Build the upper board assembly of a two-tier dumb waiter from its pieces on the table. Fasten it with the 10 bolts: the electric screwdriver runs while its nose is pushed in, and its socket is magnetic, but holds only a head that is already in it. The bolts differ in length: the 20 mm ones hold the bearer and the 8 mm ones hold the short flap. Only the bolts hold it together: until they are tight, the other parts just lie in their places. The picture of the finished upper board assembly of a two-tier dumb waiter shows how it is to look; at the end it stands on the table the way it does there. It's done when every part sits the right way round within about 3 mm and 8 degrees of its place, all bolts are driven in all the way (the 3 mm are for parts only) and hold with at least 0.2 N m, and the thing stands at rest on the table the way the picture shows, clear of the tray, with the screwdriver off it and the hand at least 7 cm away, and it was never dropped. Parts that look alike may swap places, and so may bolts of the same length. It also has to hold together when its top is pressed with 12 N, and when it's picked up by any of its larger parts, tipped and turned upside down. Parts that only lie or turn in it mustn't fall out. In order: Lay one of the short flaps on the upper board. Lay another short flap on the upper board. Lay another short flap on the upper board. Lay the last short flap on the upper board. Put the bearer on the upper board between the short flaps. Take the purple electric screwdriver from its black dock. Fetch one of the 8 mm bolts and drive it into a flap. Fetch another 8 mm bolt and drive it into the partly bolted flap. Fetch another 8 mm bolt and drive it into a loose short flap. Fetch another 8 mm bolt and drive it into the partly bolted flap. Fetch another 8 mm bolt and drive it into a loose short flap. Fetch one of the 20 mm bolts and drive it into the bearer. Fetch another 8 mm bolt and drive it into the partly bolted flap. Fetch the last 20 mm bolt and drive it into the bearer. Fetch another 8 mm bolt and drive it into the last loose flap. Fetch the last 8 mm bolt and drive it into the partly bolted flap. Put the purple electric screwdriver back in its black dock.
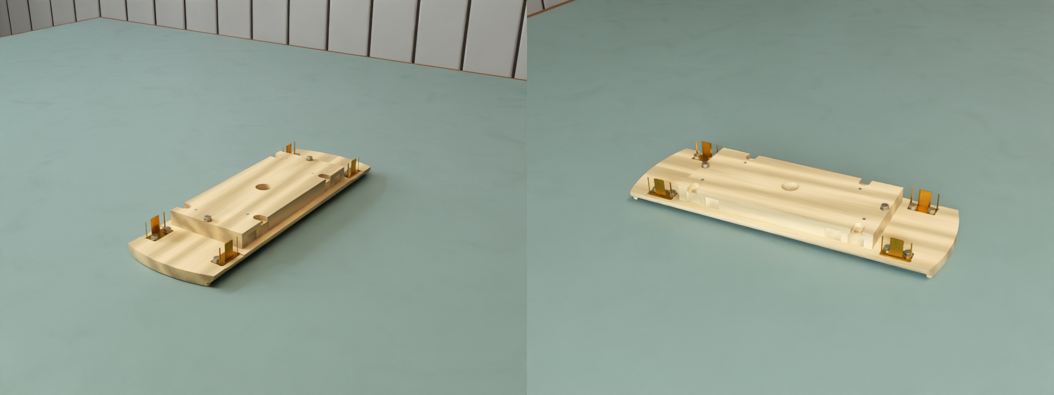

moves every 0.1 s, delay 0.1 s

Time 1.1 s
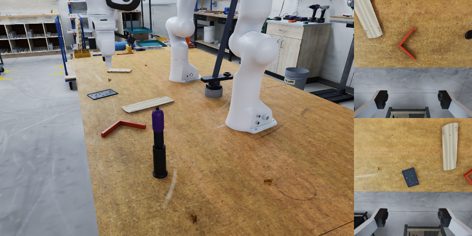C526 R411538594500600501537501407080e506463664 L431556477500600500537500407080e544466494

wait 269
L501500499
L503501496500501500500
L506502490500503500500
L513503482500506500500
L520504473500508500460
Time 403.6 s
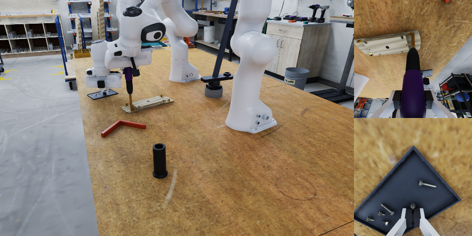C526 R393627588500600500600500492002e457488623 L439579529480589540411500455034e543466501

R500493500
R500490500
R501486499500501499500
R503484496499505498500
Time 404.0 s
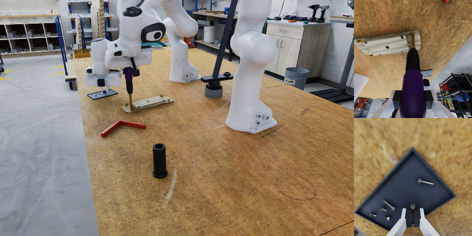C526 R393623588500600500600500492002e459485625 L439579529480589540411500455034e543466501

R507486493497509497500
R513488489495516496500
R520490485493524493500
R524491481492529491500
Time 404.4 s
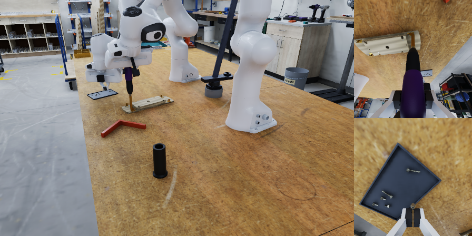C526 R397618584504600494596494473002e462482628 L439579529480589540411500455034e543466501

R525493480492531489500
R525494480493530487500 L500501500
R525495481494529486500 L500502501
R525495481495529486500 L501503501
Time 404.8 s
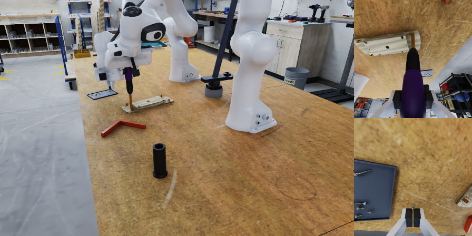C526 R408615575514597479571475434002e464479629 L439579529480589540411500455034e543466501

R526495481495529484500e507497499 L501504501
R525495481496529483500
R523496480497527483500 L500504501
R524497480497526482500 L500504500
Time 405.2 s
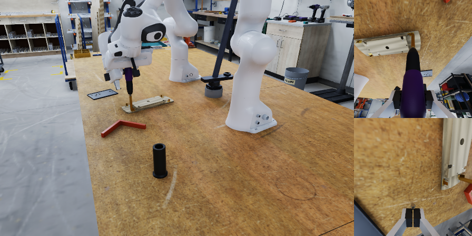C526 R419613567523590464528458414002e466478629 L439579529479589540411499455034e543466501

R525499479498526480500 L500504500
R526500479499526478500
R527502479499526476500 L501504500
R526503481499525476500 L501504500
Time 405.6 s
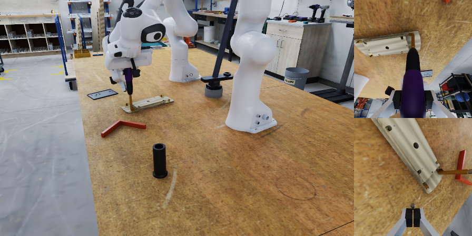C526 R430612558532580450478455413002e466479627 L439580528480589540411500455034e542466501

R526504483500522476500
R526504483501521476500
R528505481502521474500 L501504500
R527507481502519474500
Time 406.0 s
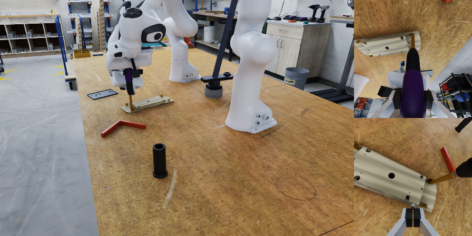C526 R441614549539568438435472429002e464482625 L439580528479589540411500455034e542466501

R523507484502516477500
R516507488501512483500
R510508492500507489500 L500503501
R505508496500503494500
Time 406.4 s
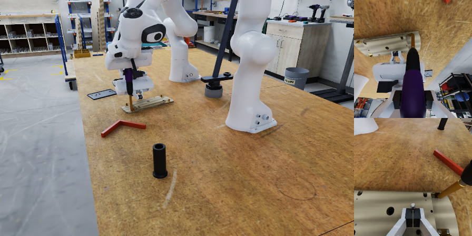C526 R450617543544556430416497446002e461486622 L439580528479589540411499455034e542466501

R501508500
R499506501 L500504500
R499504501
R500503500
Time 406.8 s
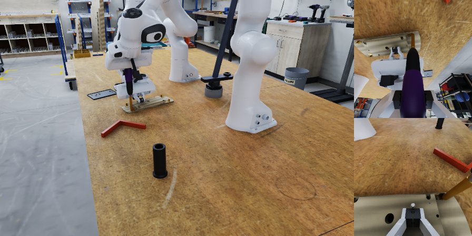C526 R451620542544555429415500447002e460488620 L439580528480589540411500455034e542466501

hold
hold
L500504500
hold
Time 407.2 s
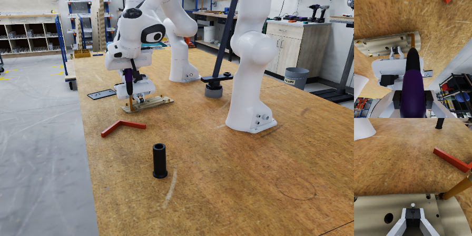C526 R451620542544555429415500447002e459488620 L439580528480589540411500455034e542466501

L500504500
hold
L501504500
hold
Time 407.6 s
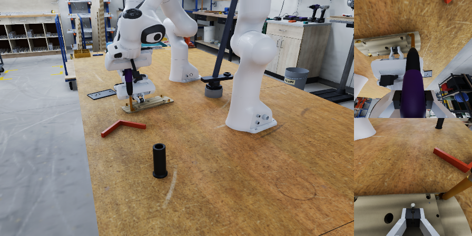C526 R451620542544555429415500447002e459488620 L439580528479589540411500454034e542466501

hold
hold
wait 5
L500503501
L500501501
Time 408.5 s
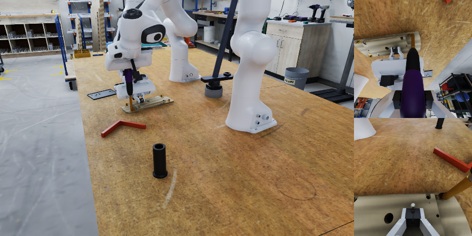C526 R451620542544555429415500447002e459488620 L439580528480589540411500455034e542466501

L500500501
L501499500
L501499501
hold
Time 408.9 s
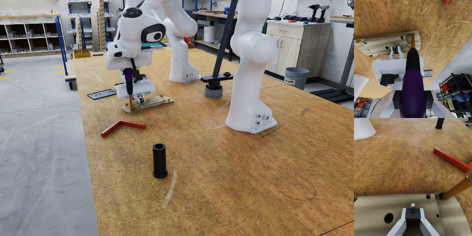C526 R451620542544555429415500447002e459488620 L439580528479589540411499455034e542466501

hold
L500500500
hold
hold
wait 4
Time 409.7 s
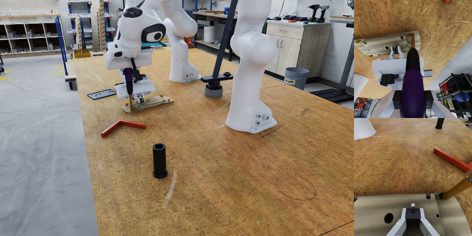C526 R451620542544555429415500447002e459488620 L439580529479589540411499455034e542466501

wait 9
L500499500
L500497500
L500494500
L500489500
R500501501 L500484500
R500499501 L500484499
R500495502 L500485499
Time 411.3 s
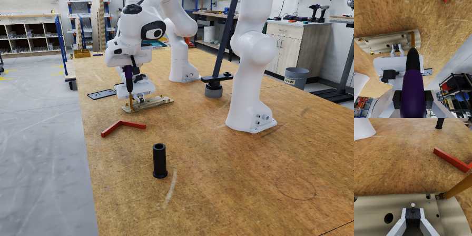C526 R451620542544555429415500447002e460488621 L440575529480589540411500455034e546465501

R500492503499501500500 L500489499
R499489506498501499500
R497488512496502497500 L500498500
R495488519493503496500
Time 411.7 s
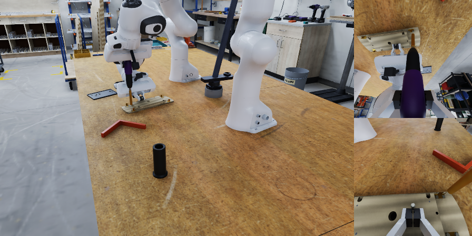C526 R450616544544553427415499448002e461484624 L440572529480589540411500455034e548465502

R494490527491504495500 L500499502
R492491535488505493500 L500498505
R490492538487506492500 L501495511
R492493535488505493500 L503492519
